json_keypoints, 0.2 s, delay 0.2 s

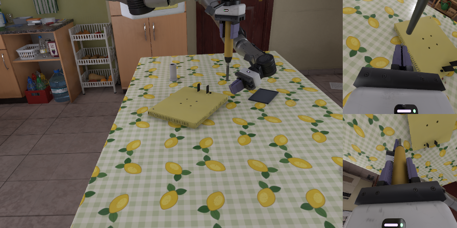R 605 40 344, 0 -1 -100, -93 -37 0, 31. L 612 69 122, -4 -92 -40, -100 5 1, 2. Base. Camera 1439 -606 571, -80 38 -47, 45 89 -6
{"right": {"points": [605.1, 41.3, 464.2, 629.3, 49.9, 344.2, 581.4, 30.9, 344.2]}, "left": {"points": [617.4, 178.6, 169.7, 601.4, 69.2, 121.9, 622.9, 68.2, 121.8]}, "base": [0.0, 0.0, 0.000]}

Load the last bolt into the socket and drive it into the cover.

{"right": {"points": [611.6, 51.0, 451.7, 620.8, 54.0, 331.7, 602.2, 46.6, 331.8]}, "left": {"points": [617.5, 178.4, 169.7, 602.2, 69.0, 121.8, 622.2, 68.1, 121.7]}}
